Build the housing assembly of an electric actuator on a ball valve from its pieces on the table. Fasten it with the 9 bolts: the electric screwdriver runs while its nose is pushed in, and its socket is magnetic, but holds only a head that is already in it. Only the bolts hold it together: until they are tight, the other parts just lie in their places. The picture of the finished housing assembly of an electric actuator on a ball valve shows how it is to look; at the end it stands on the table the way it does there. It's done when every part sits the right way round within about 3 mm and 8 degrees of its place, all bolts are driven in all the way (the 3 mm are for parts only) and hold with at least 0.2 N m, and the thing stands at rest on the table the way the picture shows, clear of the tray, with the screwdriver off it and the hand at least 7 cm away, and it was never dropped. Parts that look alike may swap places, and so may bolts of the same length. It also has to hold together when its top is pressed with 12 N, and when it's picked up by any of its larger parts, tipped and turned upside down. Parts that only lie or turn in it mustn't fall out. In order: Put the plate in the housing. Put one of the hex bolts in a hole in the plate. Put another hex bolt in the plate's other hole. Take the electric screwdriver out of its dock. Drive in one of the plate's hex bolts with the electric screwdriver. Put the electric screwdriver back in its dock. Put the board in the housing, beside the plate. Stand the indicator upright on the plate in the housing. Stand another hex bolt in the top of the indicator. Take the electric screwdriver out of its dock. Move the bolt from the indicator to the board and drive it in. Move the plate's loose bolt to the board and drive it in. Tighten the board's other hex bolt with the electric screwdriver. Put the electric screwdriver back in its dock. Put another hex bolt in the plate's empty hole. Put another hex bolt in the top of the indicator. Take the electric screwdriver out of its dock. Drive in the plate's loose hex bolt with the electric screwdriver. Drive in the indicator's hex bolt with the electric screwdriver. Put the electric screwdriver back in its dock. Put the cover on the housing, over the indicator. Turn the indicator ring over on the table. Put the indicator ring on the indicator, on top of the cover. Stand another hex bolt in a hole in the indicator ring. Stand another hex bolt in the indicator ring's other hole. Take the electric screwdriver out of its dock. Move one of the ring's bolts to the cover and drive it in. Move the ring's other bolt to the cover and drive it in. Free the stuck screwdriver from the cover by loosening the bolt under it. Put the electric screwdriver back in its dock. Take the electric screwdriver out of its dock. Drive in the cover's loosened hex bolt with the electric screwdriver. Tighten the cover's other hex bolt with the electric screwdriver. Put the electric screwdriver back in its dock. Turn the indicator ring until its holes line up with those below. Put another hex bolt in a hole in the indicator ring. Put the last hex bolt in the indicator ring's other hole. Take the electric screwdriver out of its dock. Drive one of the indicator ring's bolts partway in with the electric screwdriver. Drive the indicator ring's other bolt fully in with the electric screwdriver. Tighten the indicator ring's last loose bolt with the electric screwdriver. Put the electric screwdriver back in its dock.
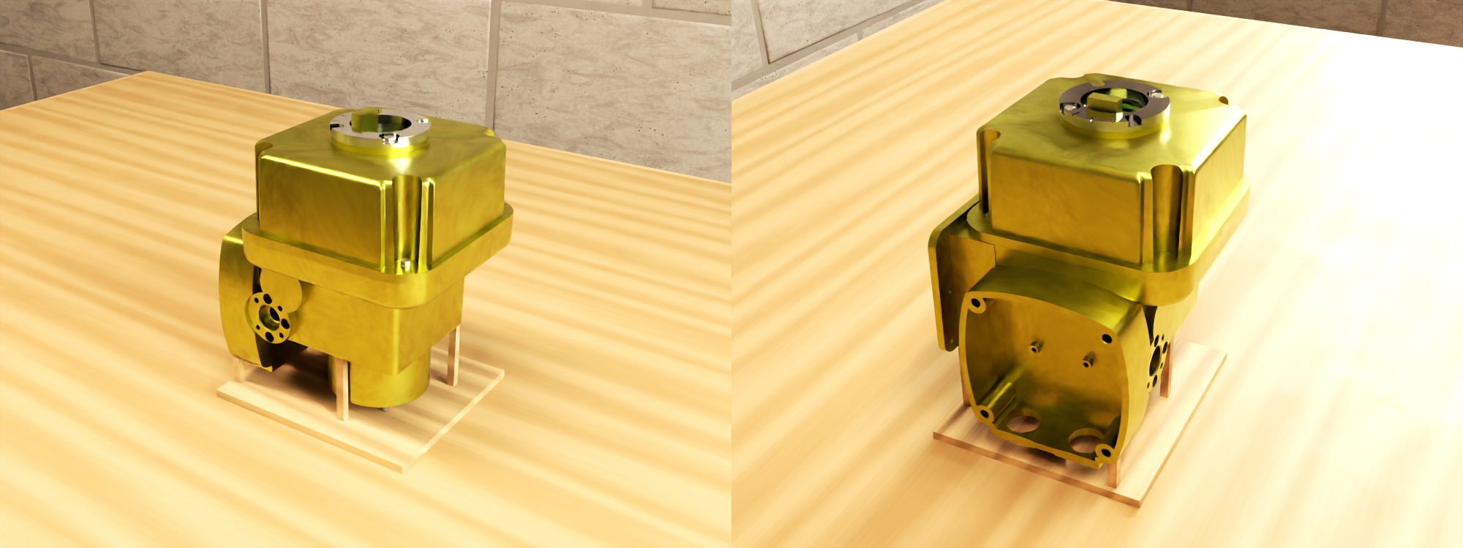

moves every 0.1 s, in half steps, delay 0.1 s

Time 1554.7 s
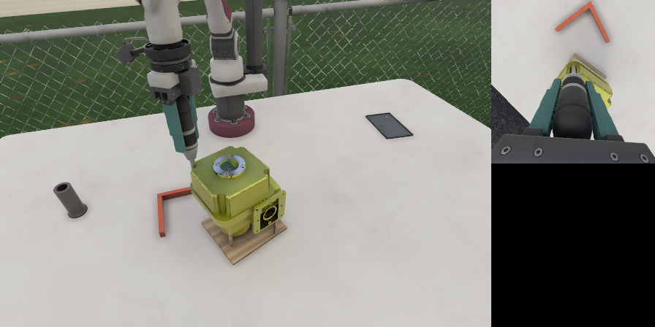C541 R470579356501600496540504592037

hold
hold
hold
hold
hold
